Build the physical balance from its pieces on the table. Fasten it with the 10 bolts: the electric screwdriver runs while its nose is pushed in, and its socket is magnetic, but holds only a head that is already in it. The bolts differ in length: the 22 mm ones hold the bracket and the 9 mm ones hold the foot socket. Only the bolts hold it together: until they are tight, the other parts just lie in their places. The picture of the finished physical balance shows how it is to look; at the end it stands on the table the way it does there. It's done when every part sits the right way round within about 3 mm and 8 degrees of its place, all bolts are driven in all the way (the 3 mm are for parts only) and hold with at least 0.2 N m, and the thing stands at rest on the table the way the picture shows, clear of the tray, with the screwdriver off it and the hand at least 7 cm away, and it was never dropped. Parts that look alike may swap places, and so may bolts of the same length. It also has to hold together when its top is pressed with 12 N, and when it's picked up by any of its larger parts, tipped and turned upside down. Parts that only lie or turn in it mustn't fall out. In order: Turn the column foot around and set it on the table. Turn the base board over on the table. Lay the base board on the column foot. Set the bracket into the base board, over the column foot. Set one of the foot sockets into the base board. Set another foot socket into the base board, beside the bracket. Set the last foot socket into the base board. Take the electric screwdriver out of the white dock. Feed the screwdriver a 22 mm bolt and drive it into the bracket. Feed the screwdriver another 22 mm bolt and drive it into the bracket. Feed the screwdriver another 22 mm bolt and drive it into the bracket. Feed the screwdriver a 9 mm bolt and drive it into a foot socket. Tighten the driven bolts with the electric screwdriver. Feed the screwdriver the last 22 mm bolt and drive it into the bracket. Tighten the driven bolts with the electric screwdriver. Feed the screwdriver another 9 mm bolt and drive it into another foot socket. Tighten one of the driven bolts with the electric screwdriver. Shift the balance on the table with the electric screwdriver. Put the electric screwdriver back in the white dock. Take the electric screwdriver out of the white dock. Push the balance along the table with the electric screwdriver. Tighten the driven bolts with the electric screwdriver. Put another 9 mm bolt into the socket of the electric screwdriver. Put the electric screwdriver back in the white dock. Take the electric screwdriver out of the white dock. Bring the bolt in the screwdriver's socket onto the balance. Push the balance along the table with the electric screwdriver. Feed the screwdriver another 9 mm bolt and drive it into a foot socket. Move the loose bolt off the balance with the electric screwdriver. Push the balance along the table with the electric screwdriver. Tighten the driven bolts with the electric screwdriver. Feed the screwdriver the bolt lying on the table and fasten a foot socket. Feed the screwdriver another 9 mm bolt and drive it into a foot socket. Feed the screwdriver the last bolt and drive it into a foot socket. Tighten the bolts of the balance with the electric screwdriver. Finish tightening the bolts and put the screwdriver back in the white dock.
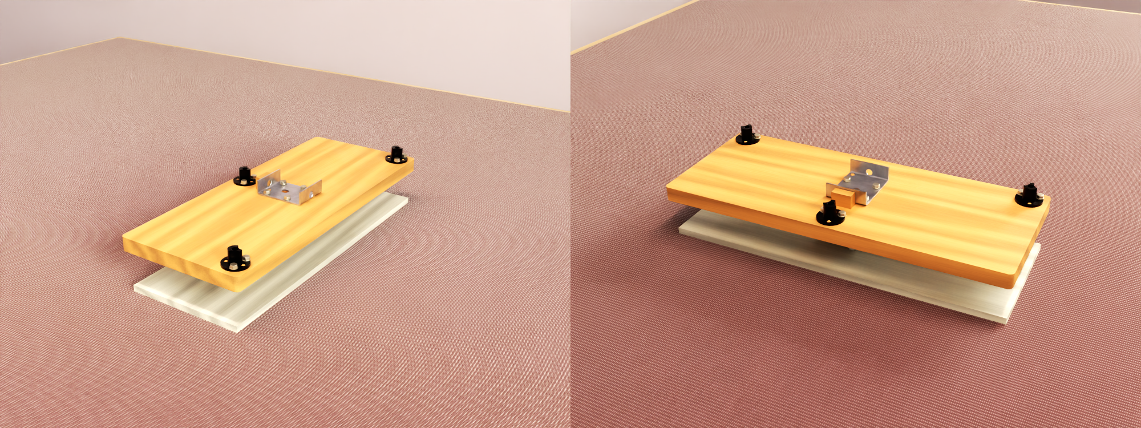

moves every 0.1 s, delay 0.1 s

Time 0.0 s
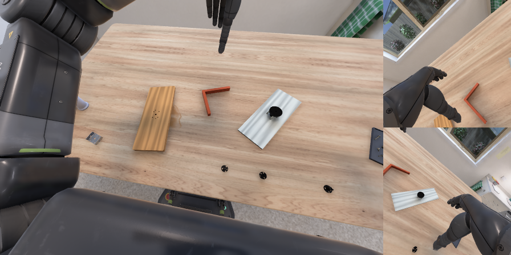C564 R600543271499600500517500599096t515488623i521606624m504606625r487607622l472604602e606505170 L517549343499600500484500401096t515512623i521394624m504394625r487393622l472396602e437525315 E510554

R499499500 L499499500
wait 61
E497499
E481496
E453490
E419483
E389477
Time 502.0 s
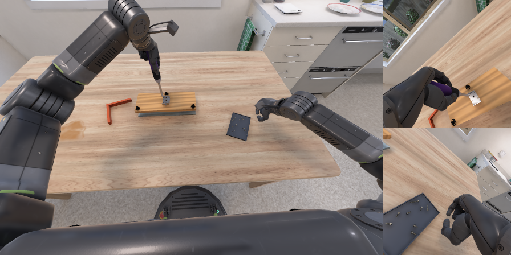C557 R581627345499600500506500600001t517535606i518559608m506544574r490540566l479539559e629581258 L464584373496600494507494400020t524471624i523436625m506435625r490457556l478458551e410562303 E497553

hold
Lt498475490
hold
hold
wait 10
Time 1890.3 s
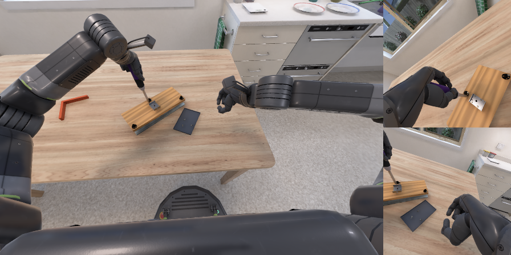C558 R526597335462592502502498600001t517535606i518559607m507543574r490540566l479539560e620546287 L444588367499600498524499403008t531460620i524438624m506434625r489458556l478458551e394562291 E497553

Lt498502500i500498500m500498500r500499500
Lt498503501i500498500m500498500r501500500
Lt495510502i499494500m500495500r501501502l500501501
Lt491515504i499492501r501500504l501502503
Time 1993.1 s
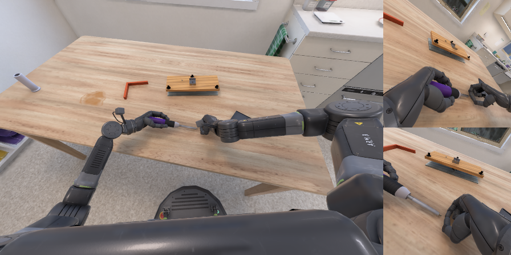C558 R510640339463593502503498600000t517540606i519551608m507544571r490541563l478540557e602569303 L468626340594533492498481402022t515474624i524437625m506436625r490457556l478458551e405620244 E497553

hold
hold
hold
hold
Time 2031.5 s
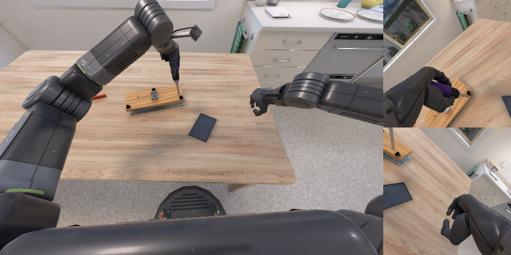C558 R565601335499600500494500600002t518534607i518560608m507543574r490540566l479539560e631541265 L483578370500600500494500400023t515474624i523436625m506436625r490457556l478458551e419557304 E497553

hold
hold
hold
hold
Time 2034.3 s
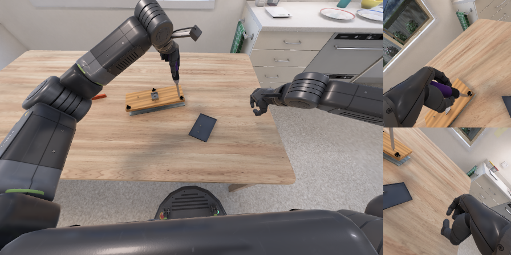C558 R565601335499600500494500600002t518534607i518560608m507543574r490540566l479539560e631541265 L483578370500600500494500400023t515474624i523436625m506436625r490457556l478458551e419557304 E497553

hold
hold
hold
hold
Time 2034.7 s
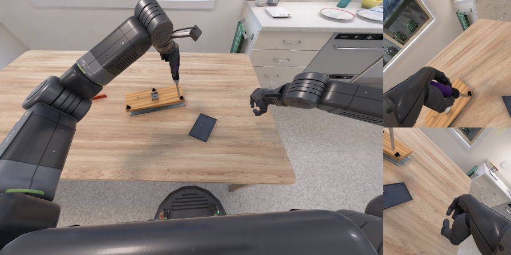C558 R565601335499600500494500600002t518534607i518560608m507543574r490540566l479539560e631541265 L483578370500600500494500400023t515474624i523436625m506436625r490457556l478458551e419557304 E497553

hold
hold
hold
hold
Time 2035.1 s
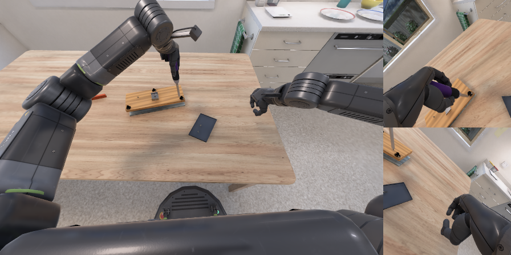C558 R565601335499600500494500600002t518534607i518560608m507543574r490540566l479539560e631541265 L483578370500600500494500400023t515474624i523436625m506436625r490457556l478458551e419557304 E497553

hold
hold
hold
hold
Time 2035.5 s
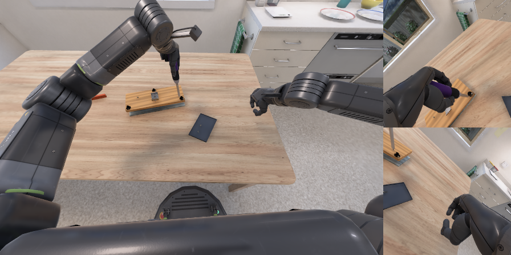C558 R565601335499600500494500600002t518534607i518560608m507543574r490540566l479539560e631541265 L483578370500600500494500400023t515474624i523436625m506436625r490457556l478458551e419557304 E497553

Lt502476492
hold
L500499499
L502500500
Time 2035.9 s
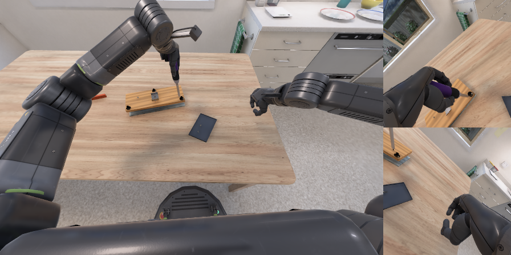C558 R565601335499600500494500600002t518534607i518560608m507543574r490540566l479539560e631541265 L483578370500600500494500400023t515474624i523436625m506436625r490457556l478458551e419557304 E497553

L503503500
L503505499
L502506499
L501504499
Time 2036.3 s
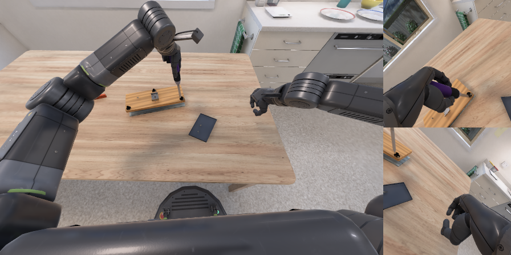C558 R565601335499600500494500600002t518534607i518560608m507543574r490540566l479539560e631541265 L485580370500600500494500400023t515474624i523436625m506436625r490457556l478458551e420558304 E497553

L499502499
hold
hold
hold
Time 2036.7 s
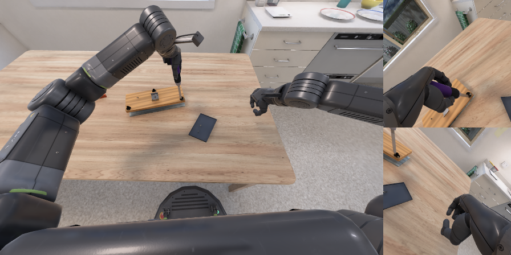C558 R565601335499600500494500600002t518534607i518560608m507543574r490540566l479539560e631541265 L485582370500600500494500400023t515474624i523436625m506436625r490457556l478458551e420559304 E497553

hold
hold
hold
hold
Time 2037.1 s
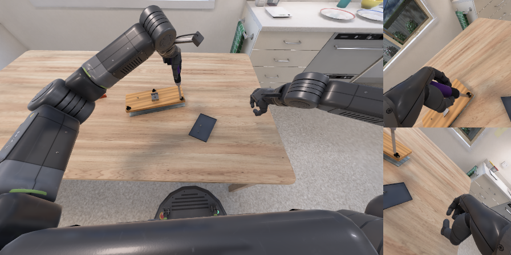C558 R565601335499600500494500600002t518534607i518560608m507543574r490540566l479539560e631541265 L485582370500600500494500400023t515474624i523436625m506436625r490457556l478458551e420559304 E497553

hold
hold
hold
hold
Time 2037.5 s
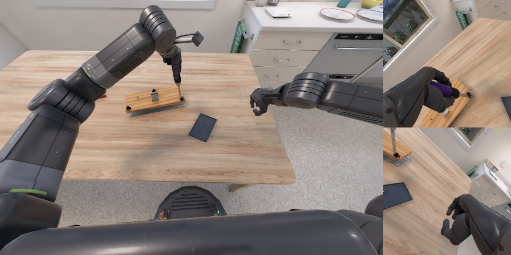C558 R565601335499600500494500600002t518534607i518560608m507543574r490540566l479539560e631541265 L485582370500600500494500400023t515474624i523436625m506436625r490457556l478458551e420559304 E497553

hold
hold
hold
L500498497
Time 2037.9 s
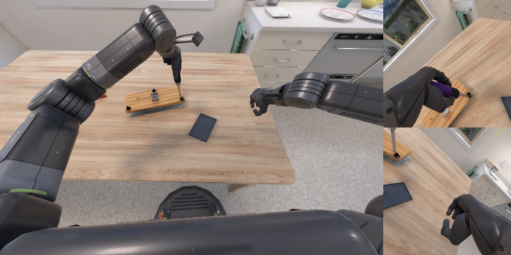C558 R565601335499600500494500600002t518534607i518560608m507543574r490540566l479539560e631541265 L485582370500600500494500400023t515474624i523436625m506436625r490457556l478458551e420559304 E497553

L500498496
L500498496
L500498497
hold
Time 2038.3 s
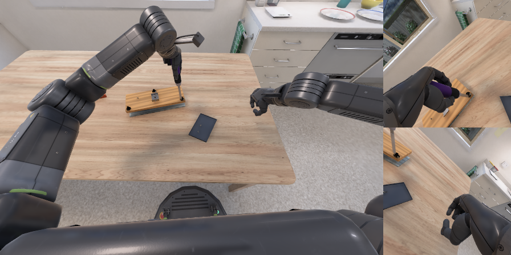C558 R565601335499600500494500600002t518534607i518560608m507543574r490540566l479539560e631541265 L485582369500600500494500400023t515474624i523436625m506436625r490457556l478458551e420559304 E497553

hold
hold
hold
hold
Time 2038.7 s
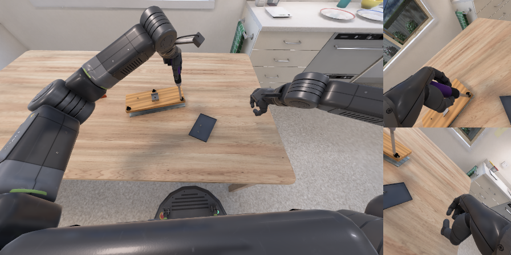C558 R565601335499600500494500600002t518534607i518560608m507543574r490540566l479539560e631541265 L485582369500600500494500400023t515474624i523436625m506436625r490457556l478458551e420559304 E497553

hold
hold
hold
hold
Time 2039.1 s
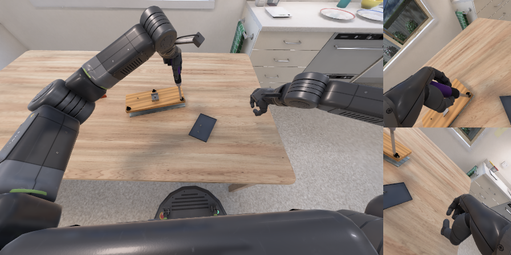C558 R565601335499600500494500600002t518534607i518560608m507543574r490540566l479539560e631541265 L485582369500600500494500400023t515474624i523436625m506436625r490457556l478458551e420559304 E497553

hold
hold
hold
hold
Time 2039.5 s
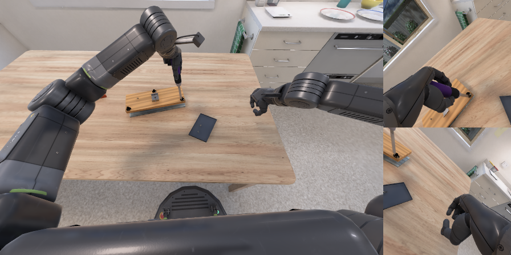C558 R565601335499600500494500600002t518534607i518560608m507543574r490540566l479539560e631541265 L485582369500600500494500400023t515474624i523436625m506436625r490457556l478458551e420559304 E497553

hold
hold
hold
hold
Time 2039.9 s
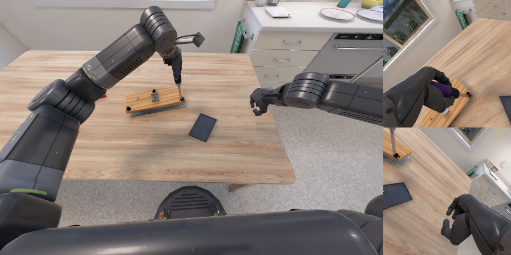C558 R565601335499600500494500600002t518534607i518560608m507543574r490540566l479539560e631541265 L485582369500600500494500400023t515474624i523436625m506436625r490457556l478458551e420559304 E497553

hold
hold
hold
hold
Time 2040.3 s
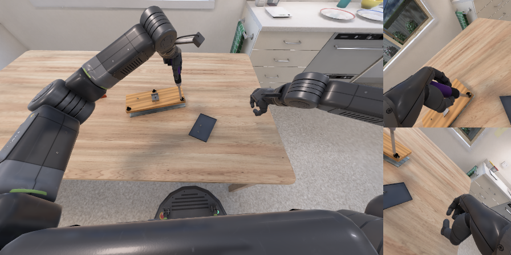C558 R565601335499600500494500600002t518534607i518560608m507543574r490540566l479539560e631541265 L485582369500600500494500400023t515474624i523436625m506436625r490457556l478458551e420559304 E497553

hold
hold
hold
L499498498
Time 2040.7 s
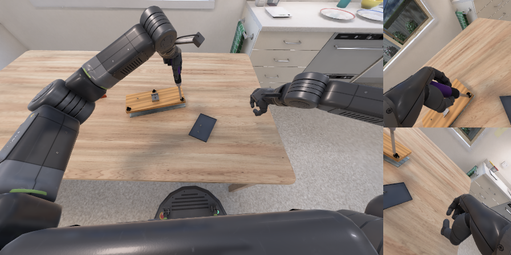C558 R565601335499600500494500600002t518534607i518560608m507543574r490540566l479539560e631541265 L485582369500600500494500400023t515474624i523436625m506436625r490457556l478458551e420559304 E497553

L498498498
L498499498e498497500
L498500498
L498500498
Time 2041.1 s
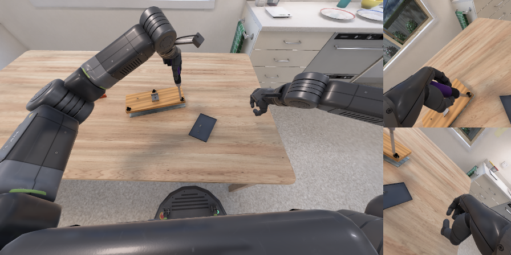C558 R565601335499600500494500600002t518534607i518560608m507543574r490540566l479539560e631541265 L485582369500600500494500400023t515474624i523436625m506436625r490457556l478458551e419559304 E497553

L498501498
hold
L500500499
hold
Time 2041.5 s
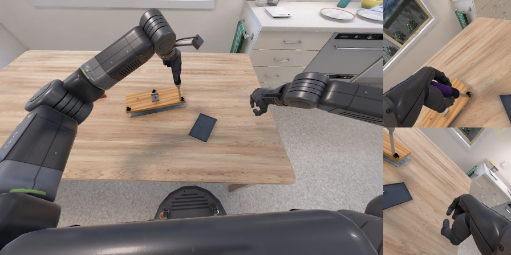C558 R565601335499600500494500600002t518534607i518560608m507543574r490540566l479539560e631541264 L485583369500600500494500400023t515474624i523436625m506436625r490457556l478458551e419559304 E497553

hold
hold
hold
hold
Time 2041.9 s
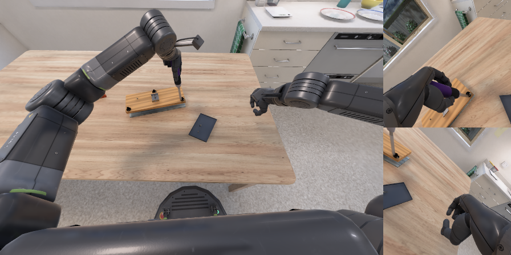C558 R565601335499600500494500600002t518534607i518560608m507543574r490540566l479539560e631541264 L485583369500600500494500400023t515474624i523436625m506436625r490457556l478458551e419559304 E497553

hold
L499499498
L499500497
L499501497
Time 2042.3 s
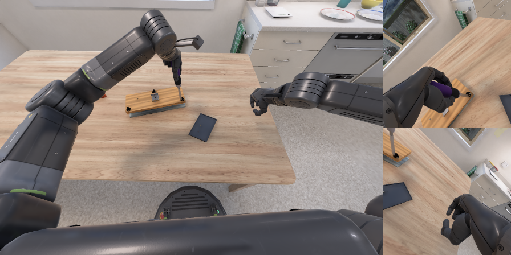C558 R565601335499600500494500600002t518534607i518560608m507543574r490540566l479539560e631541264 L485584369500600500494500400023t515474624i523436625m506436625r490457556l478458551e419559304 E497553

L500501498
L500500499m500511496
hold
hold
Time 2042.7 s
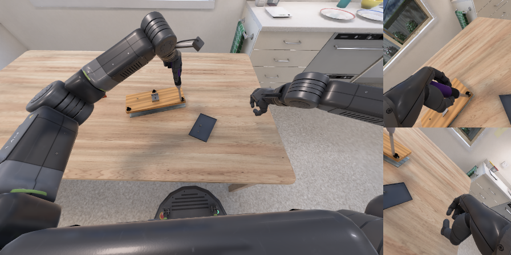C558 R565601335499600500494500600002t518534607i518560608m507543574r490540566l479539560e631541265 L485584369500600501494501400023t515474624i523436625m507436625r490457556l478458551e419560304 E497553

hold
hold
Lt503470489i498513496m499514494
L500502498t503469488i498514495
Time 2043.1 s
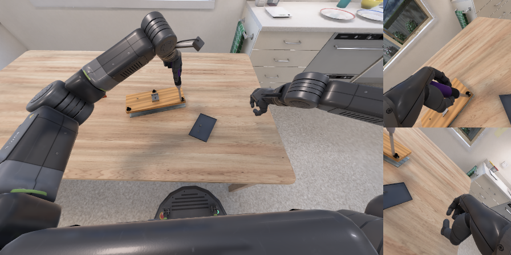C558 R565601335499600500494500600002t518534607i518560608m507543574r490540566l479539560e631541265 L485584369499600501494501400022t515474624i523436625m507436625r490457556l478458551e419560304 E497553

L500504497
L499505497
L499505498t503469488m499515494
hold
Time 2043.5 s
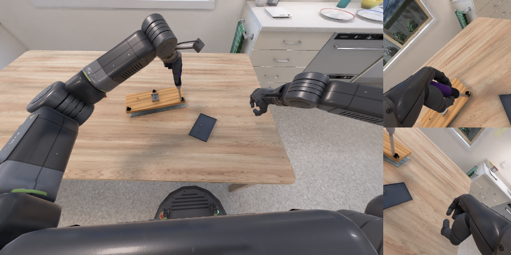C558 R565601336499600500494500600002t518534607i518560608m507543574r490540566l479539560e631541265 L485585368499600501494501400022t515473624i523436625m506436625r490457556l478458551e419560304 E497553

hold
L499504498
L500504498t499469488i498515495
L501504498t494471488i498517494
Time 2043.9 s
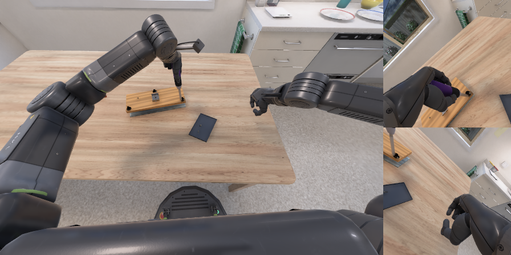C558 R562606339499600500493500600002t518534607i518560608m507543574r490540566l479539560e628546269 L482590371499600501496501400020t524471623i523435625m505437625r490457556l478458551e416565306 E497553

Lt491472488
Lm500515493
Lt494471488i499515495
hold
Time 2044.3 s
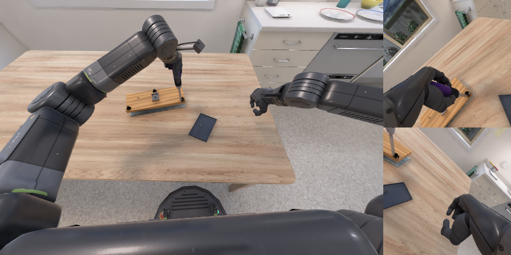C558 R562606339499600500493500600002t518534607i518560608m507543574r490540566l479539560e628546269 L482590371499600501495501400021t519472623i522436625m505436625r490457556l478458551e416565306 E497553

hold
Lt495471488
hold
L499501498t495471488
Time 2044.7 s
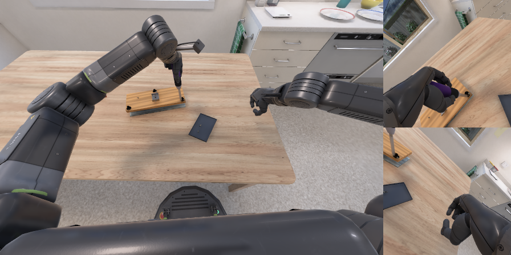C558 R562606339499600500493500600002t518534607i518560608m507543574r490540566l479539560e628546269 L482590371500600501495501400021t518473623i523437625m505436625r490456556l478458551e416566306 E497553

L499499498i498513495
L499498498t495471488m501515493
Lt495471488
Li498513496
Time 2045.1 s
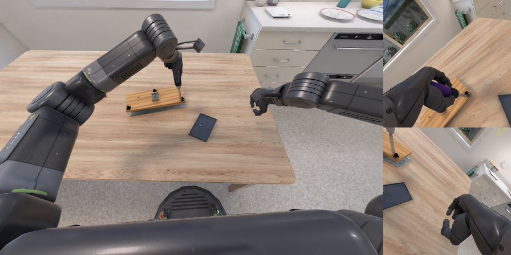C558 R565601336499600500494500600002t518534607i518560608m507543574r490540566l479539560e631541265 L486585368500600501493501400021t517473623i523437624m506435625r490456556l478458551e419560304 E497553

Lm499516494
hold
hold
hold
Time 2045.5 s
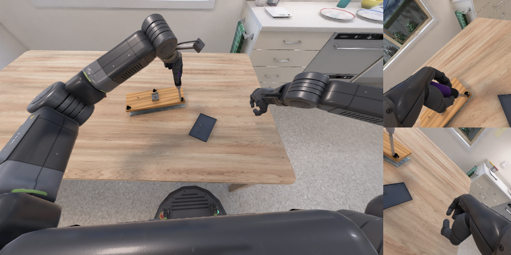C558 R565601335499600500494500600002t518534607i518560608m507543574r490540566l479539560e631541265 L486585368500600501493501400022t515473623i523437625m507435625r490456556l478458551e418560304 E497553

L498502498
L498503498
L498505498
L498505498
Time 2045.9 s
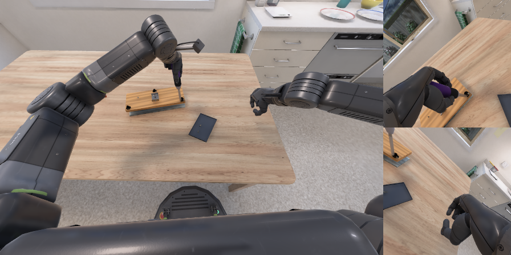C558 R565601335499600500494500600002t518534607i518560608m507543574r490540566l479539560e631541265 L486585368500600501494501400022t515473623i523438625m507435625r490456556l478458551e418561303 E497553

L498505498
Lt497471489
L499504499
L500504499
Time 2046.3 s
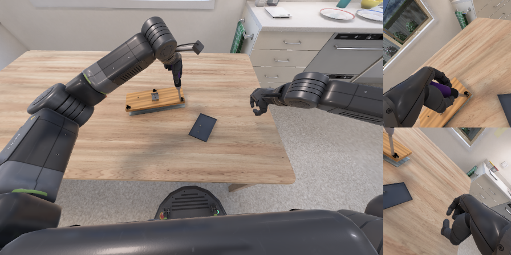C558 R562606339499600500493500600002t518534607i518560608m507543574r490540566l479539560e628546269 L482591370500600501495501400022t515473623i523438625m507435625r489456556l478458551e415566306 E497553

hold
L499504498
hold
hold
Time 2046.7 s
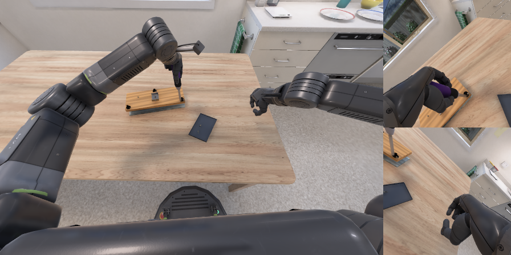C558 R562606339499600500493500600002t518534607i518560608m507543574r490540566l479539560e628546269 L482591370500600502495502400022t515473623i523438625m507435625r489456556l478458551e415566306 E497553

hold
hold
Lt498470489m499517493
L499504498
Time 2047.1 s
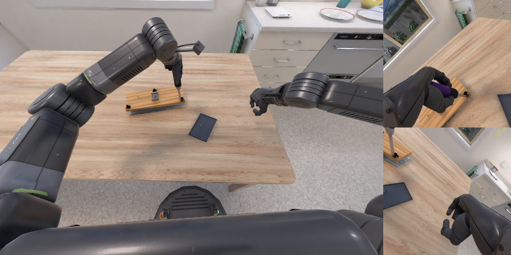C558 R562606339499600500493500600002t518534607i518560608m507543574r490540566l479539560e628546269 L482591370500600502495502400022t514473623i523438625m506434625r489456556l478458551e415566306 E497553

L499506498
L500507498
L500508498t499471489
hold
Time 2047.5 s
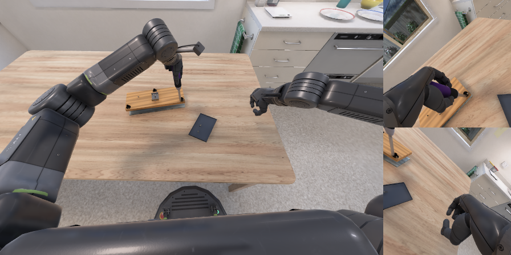C558 R562606339499600500493500600002t518534607i518560608m507543574r490540566l479539560e628546270 L482591370500600502495502400021t514473623i523438625m506434625r489456556l478458551e415567306 E497553

L499508499
hold
hold
hold
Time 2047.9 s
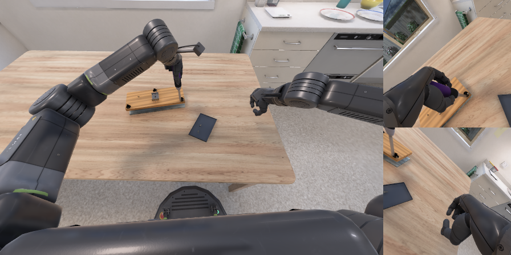C558 R562606339499600500493500600002t518534607i518560608m507543574r490540566l479539560e628546270 L482591371500600502495502400021t519472623i523437625m505435625r490457556l478458551e416567306 E497553

Lt493472489i498514495
hold
L499508498
L499509497t495472489
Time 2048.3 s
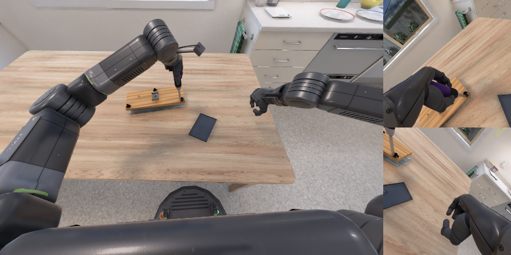C558 R562606339499600500493500600002t518534607i518560608m507543574r490540566l479539560e628546270 L483591371500600502495502400021t517472623i523437625m505435625r490456556l478458551e416567306 E497553

hold
L499510498t495472489
hold
Lt495472489
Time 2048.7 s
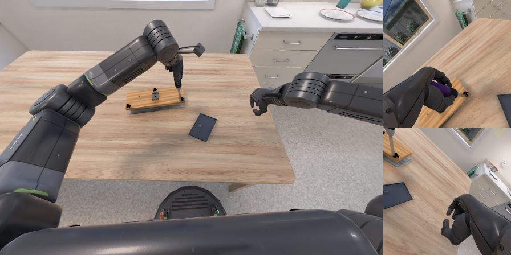C558 R562606339499600500493500600002t518534607i518560608m507543574r490540566l479539560e628546270 L483591370500600503495503400021t517472623i523437625m505434625r490456556l478458551e415567306 E497553

L499510498
Lt494472489
hold
L499511499
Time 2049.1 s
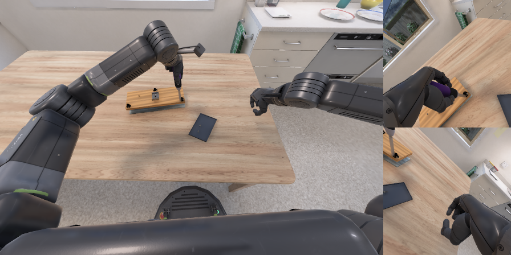C558 R562606339499600500493500600002t518534607i518560608m507543574r490540566l479539560e628546270 L483592370500600503495503400021t516472623i523437625m505434625r490456556l478458551e415567306 E497553

hold
Lt503471489m500517493
hold
hold
